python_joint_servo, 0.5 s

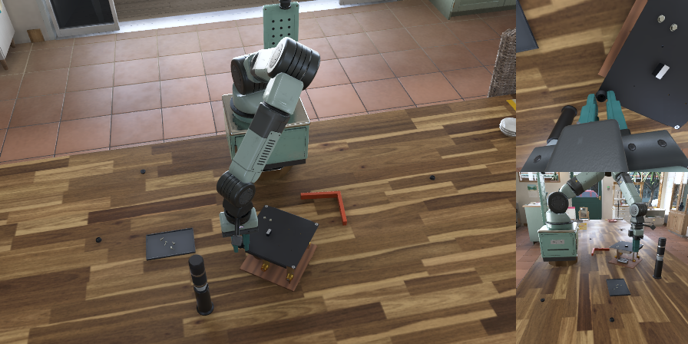R joints -14 51 -39 109 52 39 122, 445 -155 125, 1 0 -100, 0 100 0, 18. Camera 1272 -223 1213, -71 11 -70, 18 98 -3
arm.servo_j([-0.236, 0.897, -0.682, 1.902, 0.903, 0.680, 2.130])
arm.gripper.move(0.018)

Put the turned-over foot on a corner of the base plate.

arm.servo_j([-0.233, 0.900, -0.678, 1.902, 0.906, 0.677, 2.128])
arm.gripper.move(0.033)
